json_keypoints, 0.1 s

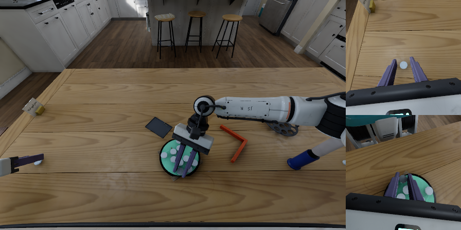R 302 -27 41, -50 28 -82, 49 87 0, 26. L 350 551 39, 56 10 -82, 17 -98 0, 42. Base. Head 0 50. Camera 147 0 547, 64 0 -77, 0 -100 0
{"right": {"points": [362.2, -61.0, 139.8, 290.9, -47.4, 41.5, 313.4, -7.4, 41.5]}, "left": {"points": [281.8, 539.7, 137.7, 354.9, 520.9, 39.4, 344.1, 581.7, 39.2]}, "base": [0.0, 0.0, 0.000], "head": [-0.001, 0.873]}

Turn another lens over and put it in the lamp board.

{"right": {"points": [362.2, -60.8, 136.7, 291.4, -46.5, 38.3, 313.0, -7.9, 38.3]}, "left": {"points": [281.8, 539.7, 137.8, 354.9, 520.8, 39.5, 344.1, 581.7, 39.3]}, "base": [0.1, 0.0, 0.000]}
